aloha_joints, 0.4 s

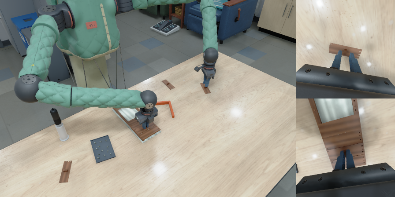R joints 81 35 -100 97 -92 79 -115, 752 -105 797, -14 0 -99, 4 100 0, 7. L joints 98 62 -124 106 -94 64 -78, 711 428 798, 0 0 -100, -86 52 0, 24. Torso joints 665. Base. Camera 1422 -590 1693, -61 46 -65, 62 78 -2
[1.719, 1.086, -2.157, 1.848, -1.642, 1.111, -1.353, 0.22, 1.411, 0.617, -1.740, 1.699, -1.614, 1.385, -2.015, 0.06, 0.665, 0.000, 0.000, 0.000]

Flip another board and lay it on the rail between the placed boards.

[1.719, 1.085, -2.157, 1.848, -1.641, 1.111, -1.354, 0.22, 1.411, 0.615, -1.741, 1.697, -1.623, 1.380, -2.014, 0.00, 0.665, 0.000, 0.000, 0.000]
